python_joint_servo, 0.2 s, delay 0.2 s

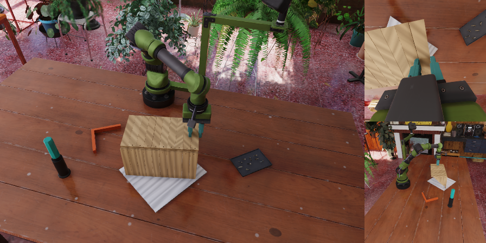R joints 4 39 62 84 -62 93 -159, 370 271 187, -1 0 -100, -20 98 1, 26. Camera 1028 377 887, -70 -17 -70, -25 97 2
arm.servo_j([0.062, 0.675, 1.077, 1.468, -1.076, 1.616, -2.781])
arm.gripper.move(0.026)

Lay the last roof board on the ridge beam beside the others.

arm.servo_j([0.069, 0.673, 1.078, 1.474, -1.073, 1.612, -2.781])
arm.gripper.move(0.019)
